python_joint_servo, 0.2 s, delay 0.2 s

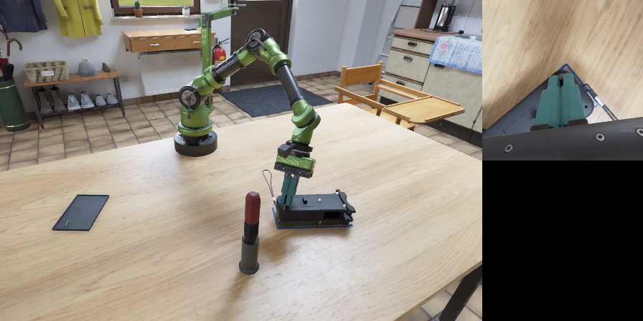R joints -1 48 -46 87 -2 52 -133, 406 -330 80, -7 -43 -90, -99 16 0, 5. Camera 453 -982 584, -22 83 -52, 96 28 3
arm.servo_j([-0.012, 0.841, -0.800, 1.524, -0.028, 0.912, -2.329])
arm.gripper.move(0.005)

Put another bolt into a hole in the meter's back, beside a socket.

arm.servo_j([-0.008, 0.842, -0.793, 1.527, -0.023, 0.909, -2.330])
arm.gripper.move(0.000)
